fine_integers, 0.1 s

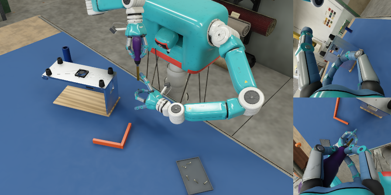R 425 115 311, 25 35 -90, -95 -7 -30, 24, tips 0 -22 121, 16 0 118, 0 15 119, -21 0 120. L 429 117 127, 8 -100 0, -97 -8 -22, 0, tips 0 4 111, 86 0 116, 0 -5 111, -90 0 114. Base. Camera 1054 800 910, -53 -53 -66, -71 70 1
42522,11515,31105,-20261,17809,541,2389,0,-2194,12067,1612,0,11788,0,1535,11857,-2062,0,12018,42943,11735,12733,11626,-13400,14305,0,0,382,11092,8587,0,11618,0,-473,11105,-8990,0,11400,0,0,0

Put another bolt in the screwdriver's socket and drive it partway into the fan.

42470,11389,29113,-20654,17373,684,891,0,397,10365,-588,-1100,10388,-100,-65,10858,936,-1000,10016,42936,11732,12746,11623,-13402,14309,0,0,128,10920,8574,0,11614,0,116,10674,-8958,0,11441,1,2,-1
